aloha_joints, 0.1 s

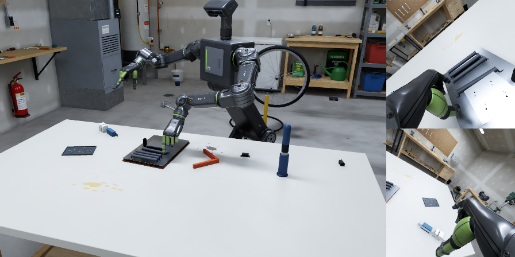R joints 43 61 -37 122 45 -61 37, 520 -239 1018, 33 9 -94, 91 24 34, 72, tips 15 -12 123, 15 106 123, 6 43 75, -10 40 66, -21 39 59. L joints 66 44 -91 104 30 -79 104, 512 211 816, 4 -6 -100, -85 -52 0, 38, tips 15 -17 124, 15 -96 127, 6 -44 73, -10 -41 65, -21 -39 59. Torso joints 425. Base. Camera 1229 1495 1476, -52 -78 -36, -83 55 0
[1.144, 0.768, -1.592, 1.818, 0.520, -1.380, 1.815, 0.40, 0.015, -0.017, 0.124, 0.015, -0.096, 0.127, 0.006, -0.044, 0.073, -0.010, -0.041, 0.065, -0.021, -0.039, 0.059, 0.759, 1.073, -0.652, 2.126, 0.788, -1.057, 0.644, 0.75, 0.015, -0.012, 0.123, 0.015, 0.106, 0.123, 0.006, 0.043, 0.075, -0.010, 0.040, 0.066, -0.021, 0.039, 0.059, 0.425, 0.000, 0.000, 0.000]

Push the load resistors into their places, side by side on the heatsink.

[1.144, 0.768, -1.592, 1.818, 0.520, -1.380, 1.815, 0.19, 0.016, -0.031, 0.122, 0.015, -0.081, 0.129, 0.006, -0.044, 0.070, -0.010, -0.041, 0.062, -0.020, -0.039, 0.056, 0.759, 1.073, -0.651, 2.126, 0.788, -1.057, 0.644, 0.75, 0.015, -0.012, 0.123, 0.015, 0.106, 0.123, 0.006, 0.043, 0.074, -0.010, 0.040, 0.066, -0.021, 0.039, 0.059, 0.425, 0.000, 0.000, 0.000]
